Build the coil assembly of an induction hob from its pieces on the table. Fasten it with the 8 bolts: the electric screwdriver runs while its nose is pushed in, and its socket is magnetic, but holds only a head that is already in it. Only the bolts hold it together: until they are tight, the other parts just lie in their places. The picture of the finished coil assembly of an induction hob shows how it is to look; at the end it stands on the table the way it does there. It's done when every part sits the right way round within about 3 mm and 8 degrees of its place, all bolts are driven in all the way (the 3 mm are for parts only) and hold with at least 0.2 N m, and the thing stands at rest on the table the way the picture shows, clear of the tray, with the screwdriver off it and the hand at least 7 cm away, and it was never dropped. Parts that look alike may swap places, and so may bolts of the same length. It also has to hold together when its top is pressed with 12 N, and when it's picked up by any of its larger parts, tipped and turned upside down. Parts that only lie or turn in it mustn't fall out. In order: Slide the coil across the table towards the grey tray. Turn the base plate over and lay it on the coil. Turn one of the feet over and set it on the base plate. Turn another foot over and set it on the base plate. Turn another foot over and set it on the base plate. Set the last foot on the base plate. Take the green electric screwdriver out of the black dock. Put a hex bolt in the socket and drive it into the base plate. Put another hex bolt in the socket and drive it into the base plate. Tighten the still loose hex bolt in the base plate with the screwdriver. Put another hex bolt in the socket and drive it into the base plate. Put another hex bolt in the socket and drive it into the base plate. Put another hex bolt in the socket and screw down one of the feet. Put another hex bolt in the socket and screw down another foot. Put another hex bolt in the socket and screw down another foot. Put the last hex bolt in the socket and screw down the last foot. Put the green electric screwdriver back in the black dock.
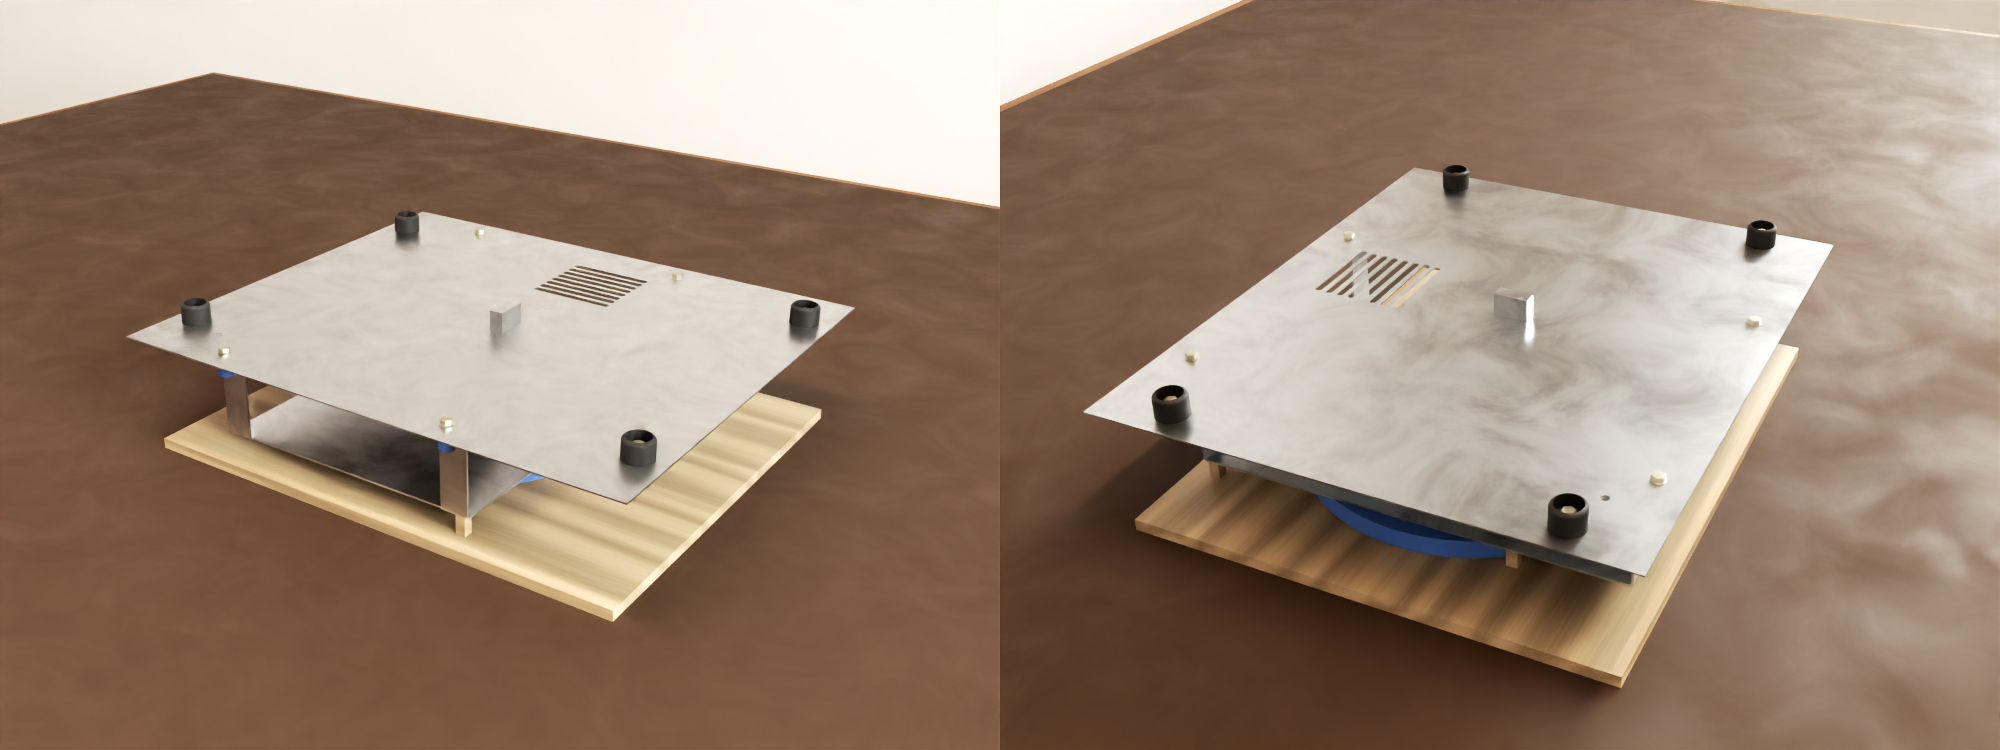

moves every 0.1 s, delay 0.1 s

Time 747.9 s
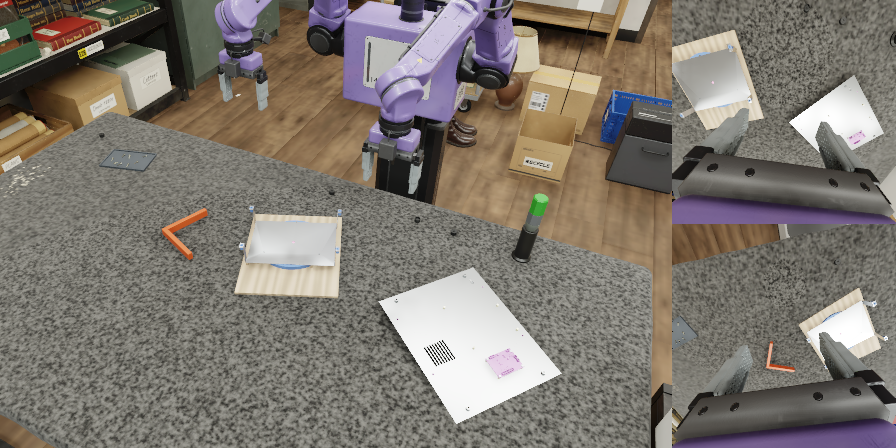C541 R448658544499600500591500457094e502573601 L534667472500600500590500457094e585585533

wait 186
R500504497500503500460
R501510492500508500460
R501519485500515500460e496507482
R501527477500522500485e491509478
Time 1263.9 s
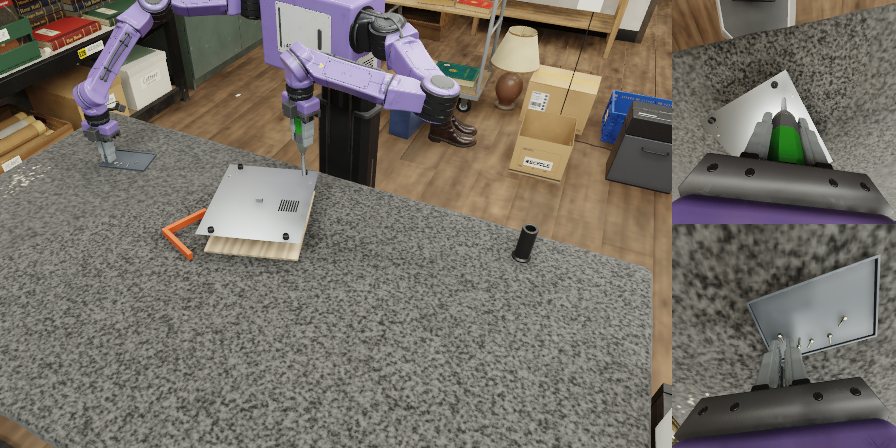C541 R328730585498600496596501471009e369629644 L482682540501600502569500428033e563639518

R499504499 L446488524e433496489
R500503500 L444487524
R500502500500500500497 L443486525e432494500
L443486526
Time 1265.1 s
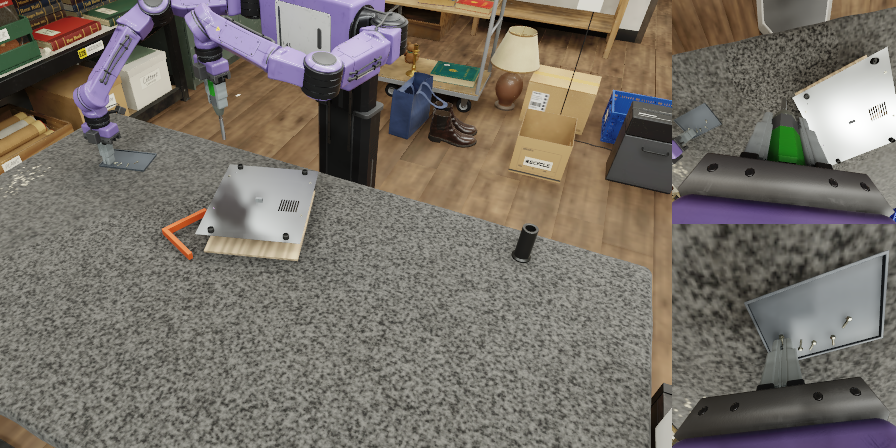C541 R328731584498600496596501470002e369630644 L422670567502600502569500428033e497631527

R500499501 L461492518
R500494500 L470494514
R500487500 L479494510
R500475499 L487495506
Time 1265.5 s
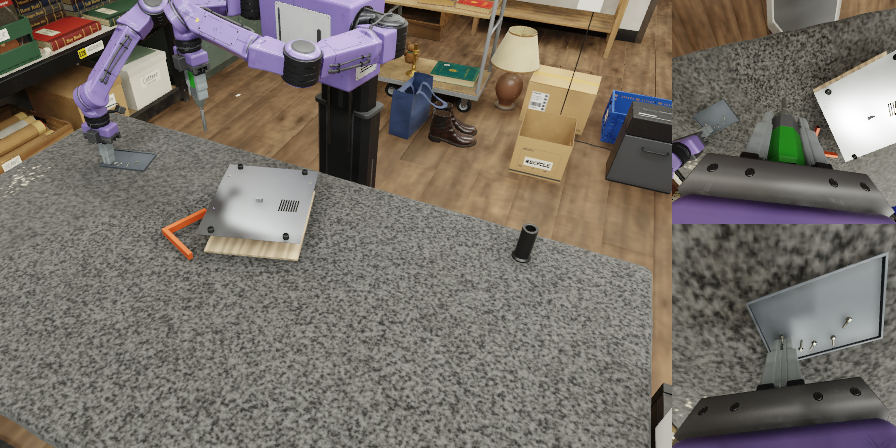C541 R328730584498600496596501471002e369630644 L409667574502600501569500427033e484628539

R504466500500502498500 L492496503
R512457500500507492500 L494497502
R522456501500513485500 L495498502e495503506
R532465502500519478500 L495499502
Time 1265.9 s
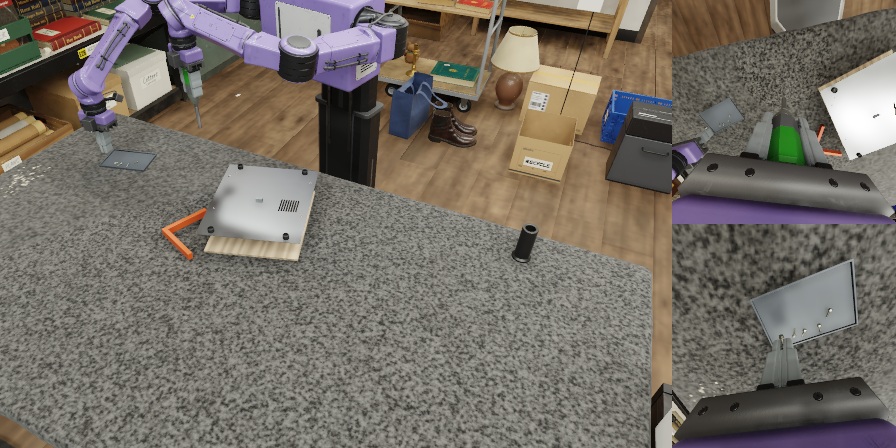C541 R329721584500600496595499468002e369624647 L406666575501600501569500427033e482627542

R539477501500523473500 L496499502
R544487501500526470500 L496499502
R545490499501527469500 L496498502
R546491499502527469500
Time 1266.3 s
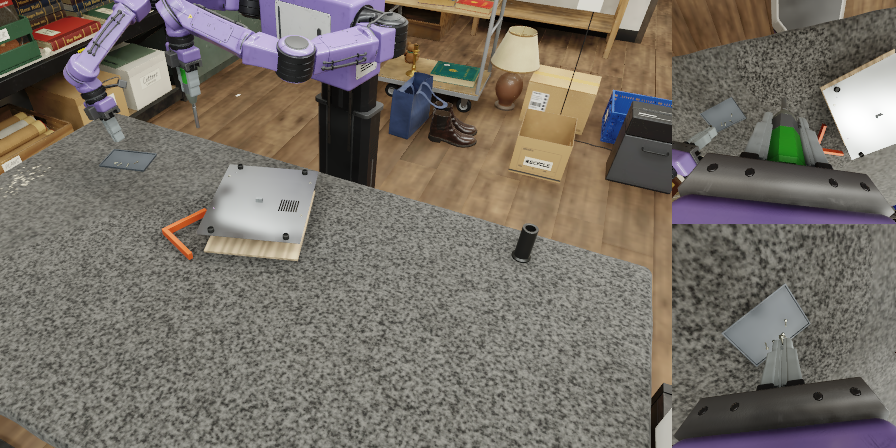C541 R343710584531595491576470442002e368621651 L404666576501600502569500427033e480628544

R545492499504526469500e498512512
R544493500505526469500
R543494500507525468500
R542495501508525468500
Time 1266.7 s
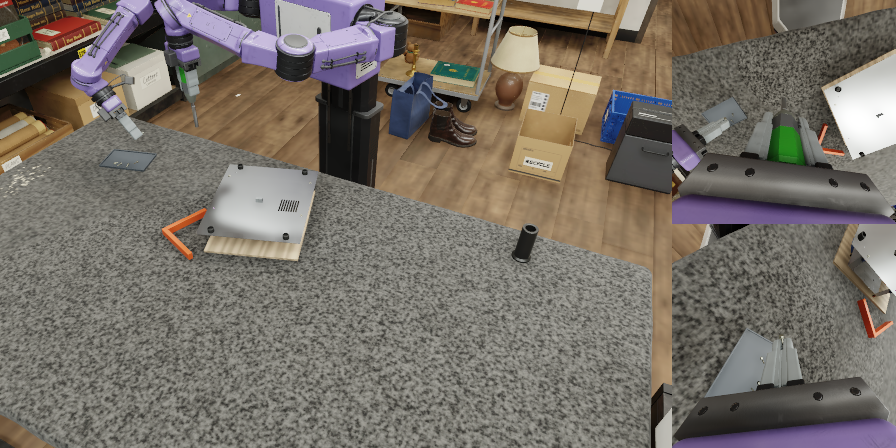C541 R358708584558579480539452422002e368624656 L404666576501600502569500427033e480627545

R541495501508524468500 L500499500
R540495501509524468500
R540494500510523467500
R539494500511521467500
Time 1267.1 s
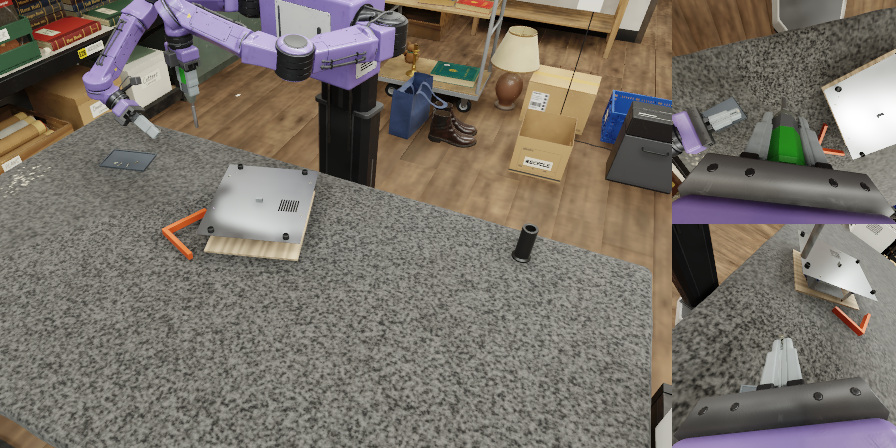C541 R371706584574559469501452412002e367628660 L404666576501600502569500427033e480627545

R539493500512520467500
R537494500512520466500
R537494499512519467500
R538494496511518469500
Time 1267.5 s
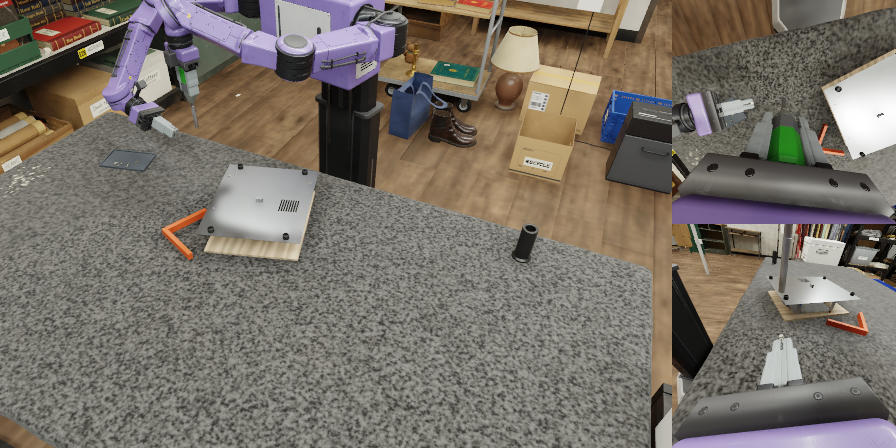C541 R386704584583529453459475412002e368632665 L404666576501600502569500427033e480627545

R539495491510515474500
R536497487507510483500
R530499484
R522500486
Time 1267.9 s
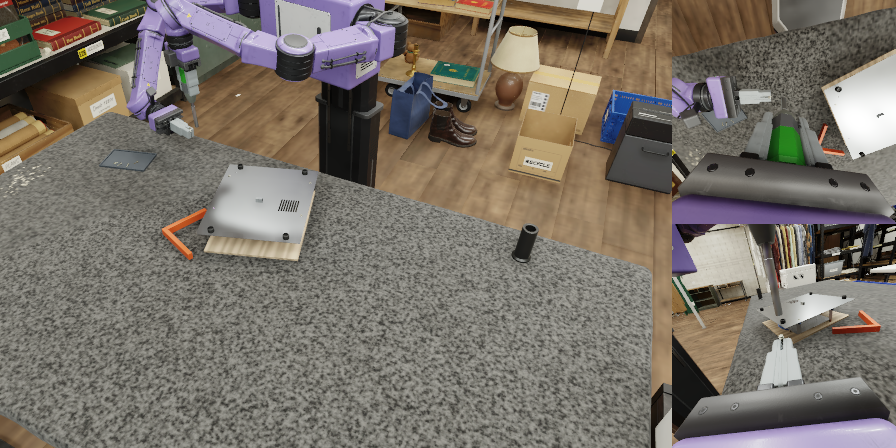C541 R398702580580511442441499419002e368635668 L404666576501600501569500427033e480627545

R515501489500500499500
R510501493e500504497
R507501495
R504500498
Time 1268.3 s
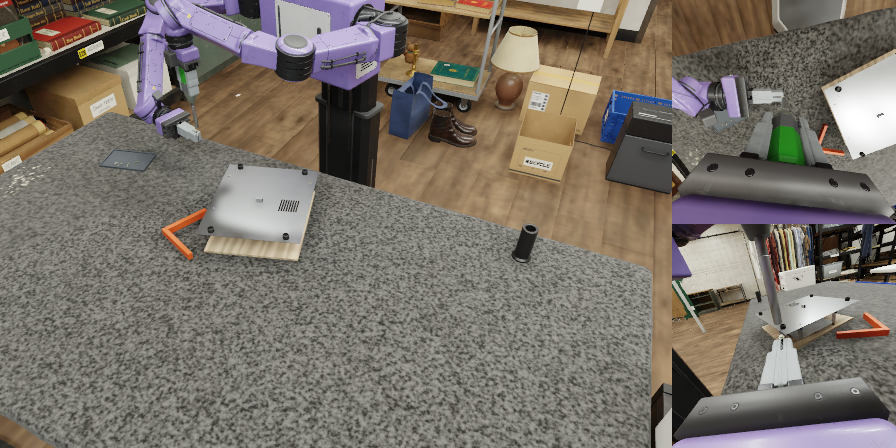C541 R403703577580510441441500419002e368636666 L404666576501600502569500427033e480627545

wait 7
R501500500
hold
hold
R500500500500500501509
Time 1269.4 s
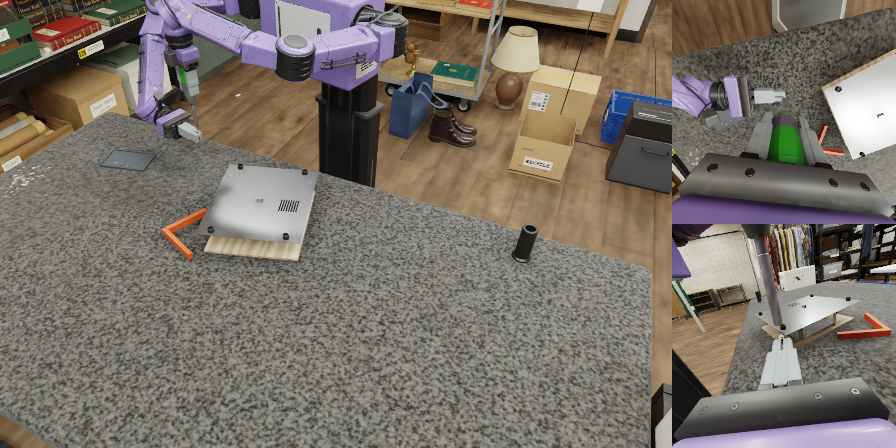C541 R404703576580510441441500419002e368636666 L404666576501600502569500427033e480628545

hold
hold
hold
hold
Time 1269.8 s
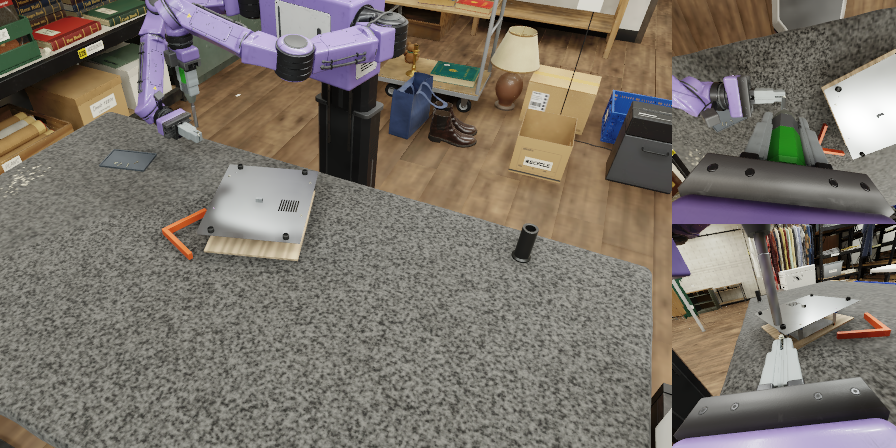C541 R404703576580511441441499419002e368636666 L404666576501600502569500427033e480628545

R501499500
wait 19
L500500500
L500502500
L500505501
L500505501
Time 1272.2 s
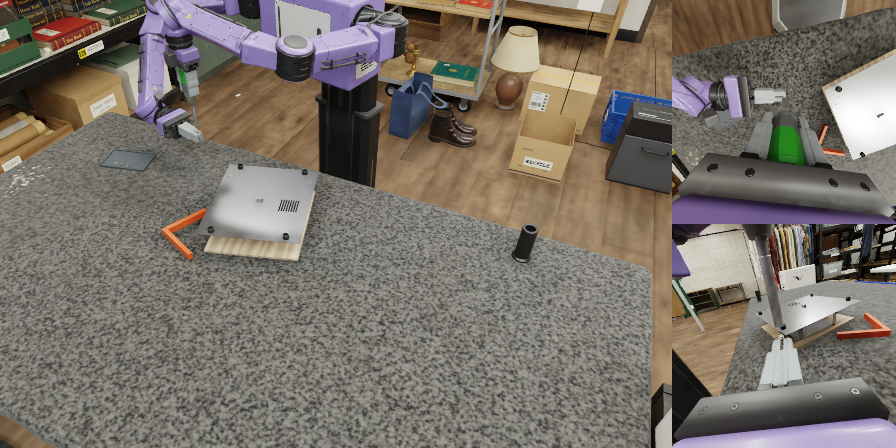C541 R404703576580511441441499419002e368636666 L404667576501600502569500427033e480628545

L500505501
L500503501
L500503501
L500502500
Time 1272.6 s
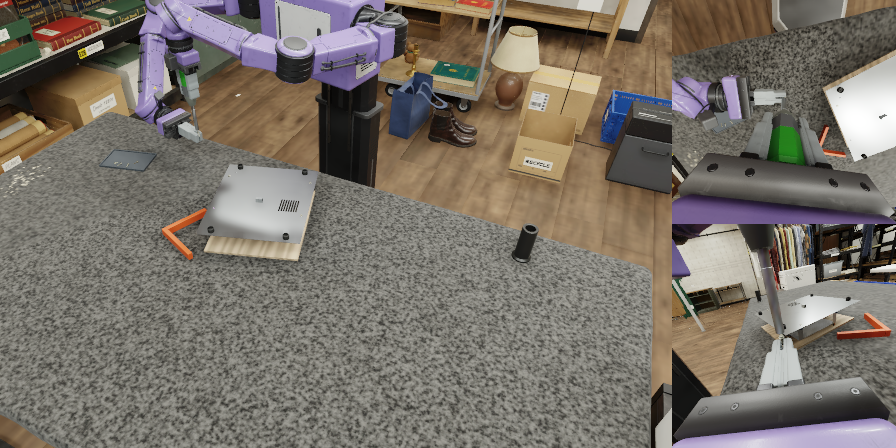C541 R404703576580511441441499419002e368636666 L403669577501600501569500427033e479629545

L501502500
L501503500
L501503500
L500503500
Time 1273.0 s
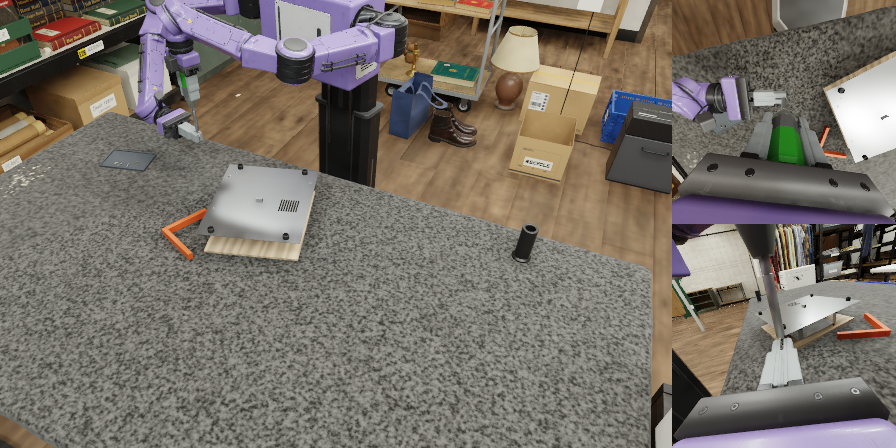C541 R404703576580511441441500419003e368636666 L403670577501600502569500427033e480629545

L500503500
R500498500499500499509
L501502500
L501502500
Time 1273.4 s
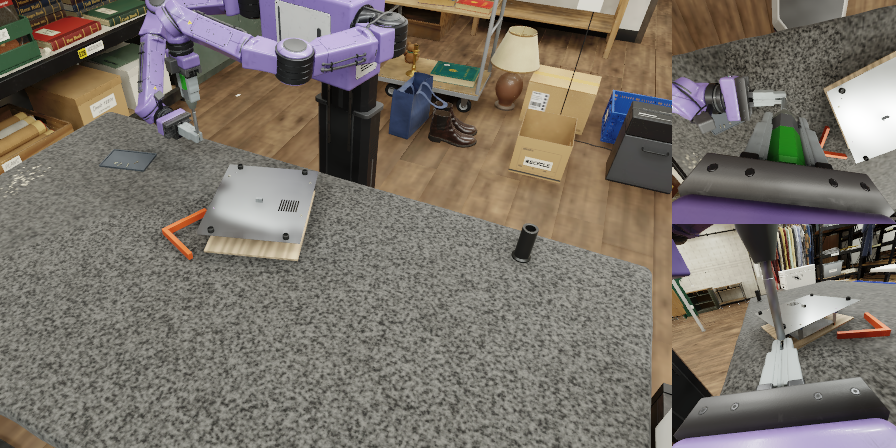C541 R404703576580510441441500419003e368636666 L403671577501600501569500427033e480630545

hold
L501503500
L501503500
L501504499
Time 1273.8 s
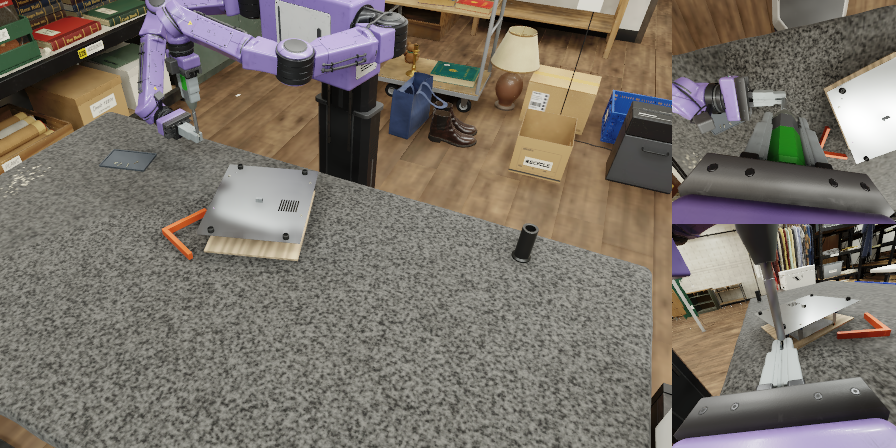C541 R404703576580510441441500419003e368636666 L403671577501600502569500427033e480630545

hold
L502503498
L502503499e501506499
L502502500
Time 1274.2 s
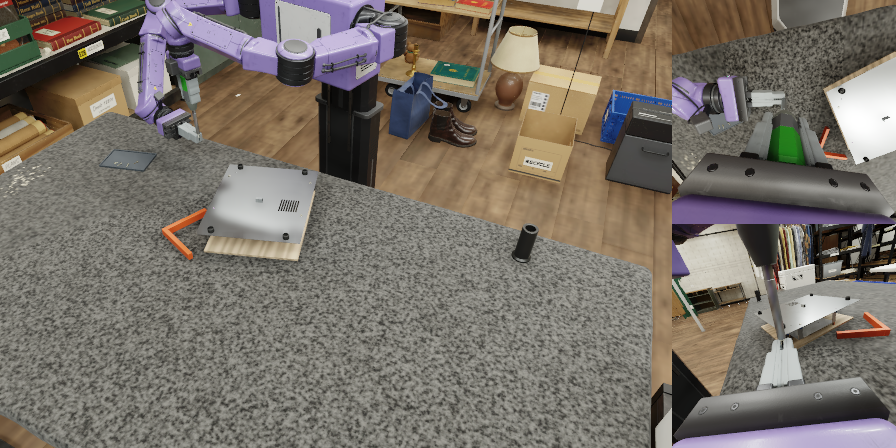C541 R404703576580511441441499419003e368636666 L404672576501600502569500428033e480630544

L502502501
hold
L501502501
L500502501500501499500
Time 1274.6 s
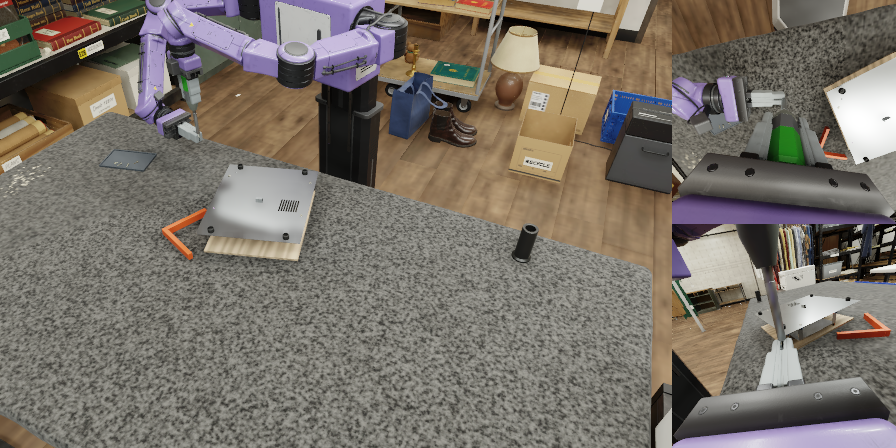C541 R404703576580510441441499419003e368637666 L404672576501600501569501428033e480632544

hold
L500500500
L501498500
L501498500
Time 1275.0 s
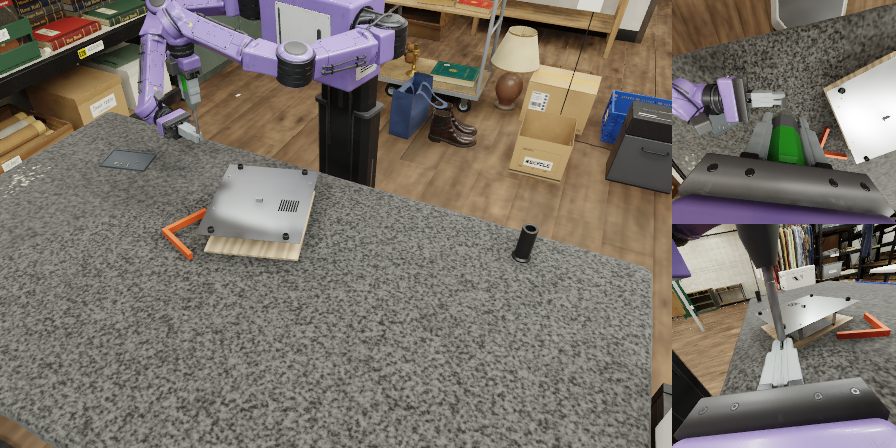C541 R404703576580510441441499419003e368637666 L404672576501600501568500427033e480631544

hold
hold
hold
hold
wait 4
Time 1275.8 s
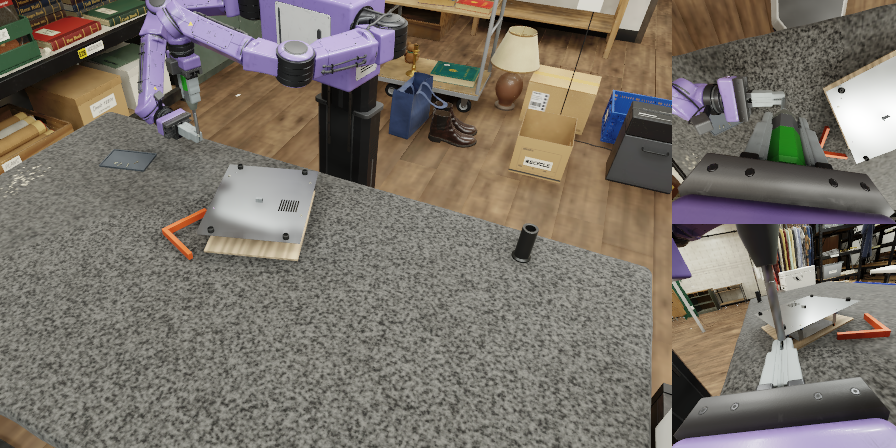C541 R404703576580510441441499419003e368637666 L404672576501600502568500427033e480631544

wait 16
R501499500500500500514
R501500500500500500509
hold
hold
hold
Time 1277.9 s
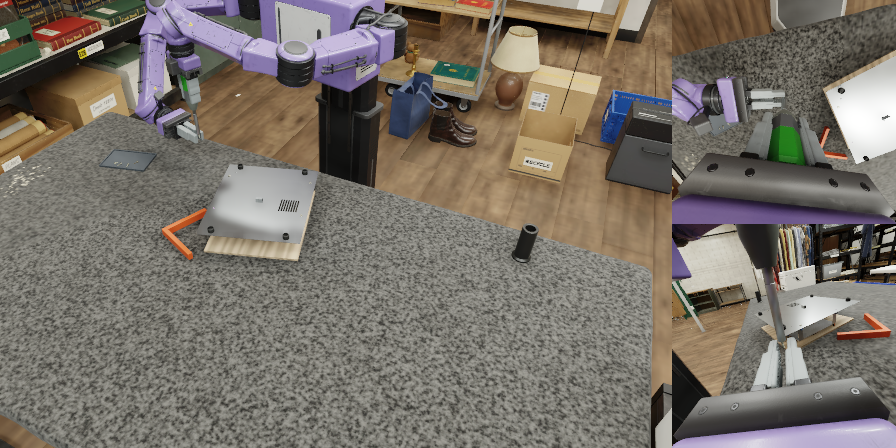C541 R404703576580510441441499419012e368637666 L404672576502600501568500427033e480631544

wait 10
L501498500
L501496500
R497499502 L501492500
R494499505 L501488499
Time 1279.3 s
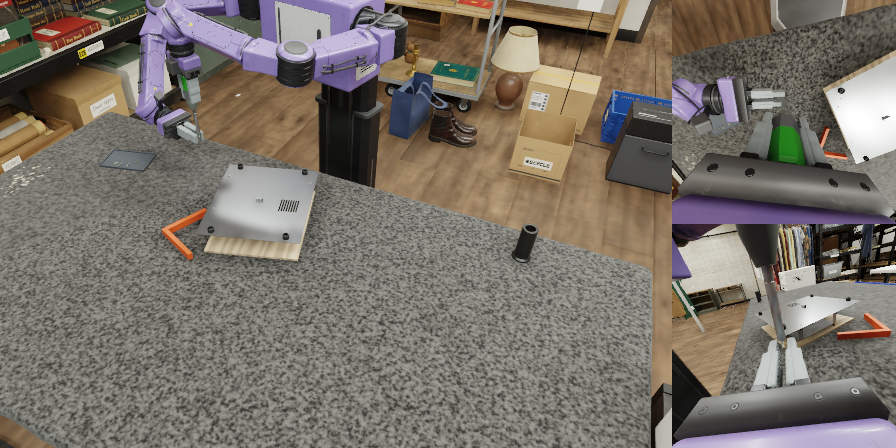C541 R404703576580510441441499419012e368637666 L404672576502600502568500427033e480631544

R488499509 L503487491
R483499513 L506489480e508497489
R478499516 L511493465
R476499516 L516496453
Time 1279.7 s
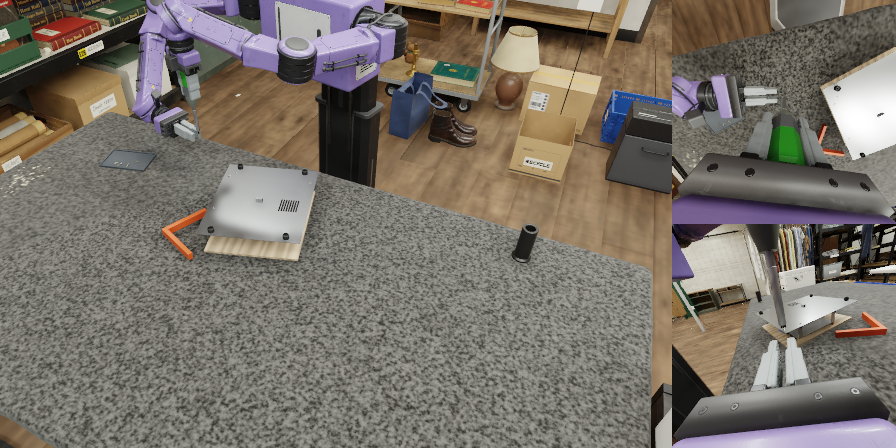C541 R401703579580510441441499419012e368636668 L405668574501600501568500427033e481629543

R478500512499496505500 L519499445e525505473
R481500506498491512500 L520499441
R481500502496485520500 L520501439e526509477
R478501500495482525500e497486483 L520502438
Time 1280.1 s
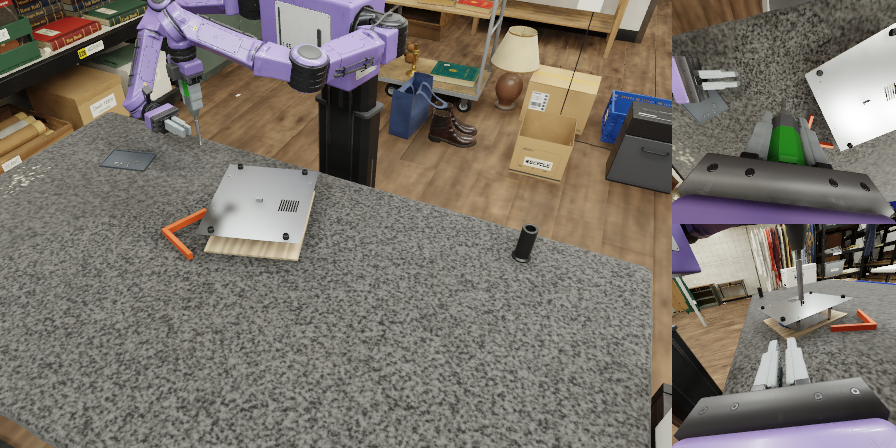C541 R393703583582514444444496417012e368635669 L410667556501600502568501427033e489630534

R474502499495479529500 L520505439
R472503499495478531500 L519508440
R470502499495477532500 L518508441
R470503499495477531500 L518510442e519509489
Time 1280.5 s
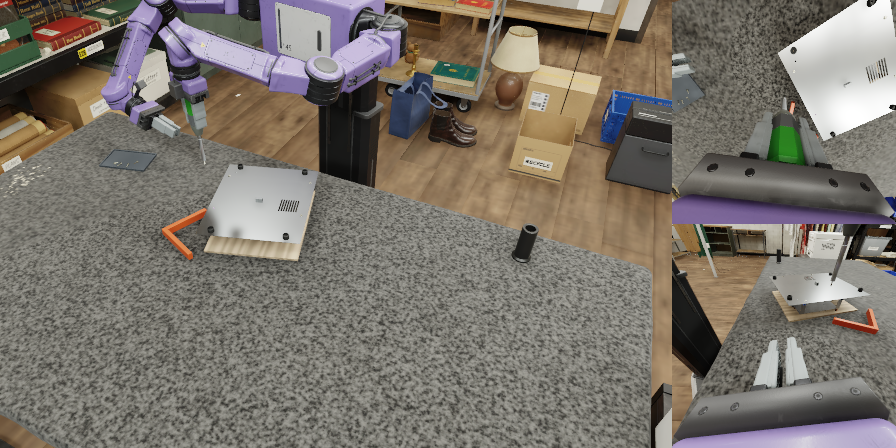C541 R384703583584539462470476408012e367630663 L417669534501600502568501427033e498634527

R469504499495477531500 L518510447
R468504499495477532500 L516509454
R467505498496477532500 L512506465
R467506498496478532500 L508505474
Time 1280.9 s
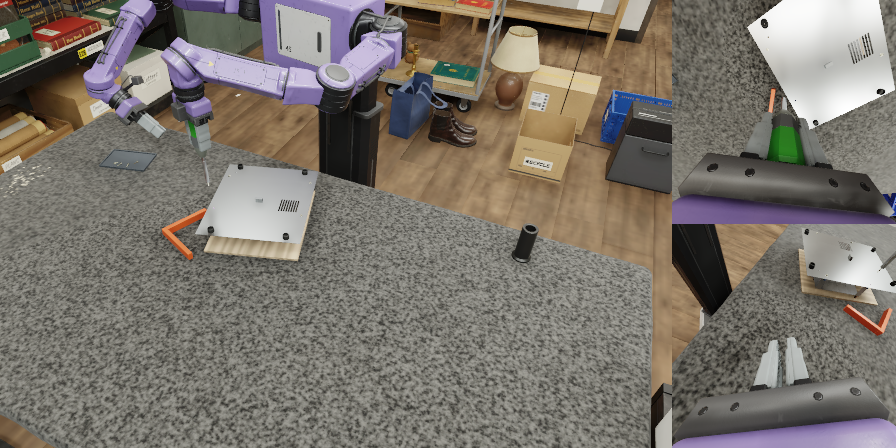C541 R373705583572567481507466406012e368624657 L423673515501600502568501427033e504636523

R466508497497478532500 L505504484
R465511497497478532500 L503504491
R465513496498477532500e502488489 L502504496e501506501
R465515496499478533500 L501504498
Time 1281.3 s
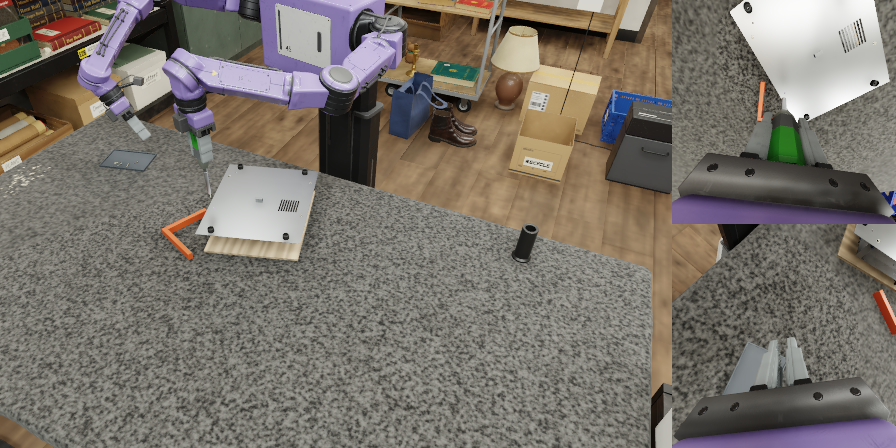C541 R361707582545589494544472414012e369618652 L425675508501600502568501427033e505637522

R467516495499479531500 L500504499
R469518495498481528500 L500505500
R478520496498486520500 L500504501
R487524498499492512500 L500504501
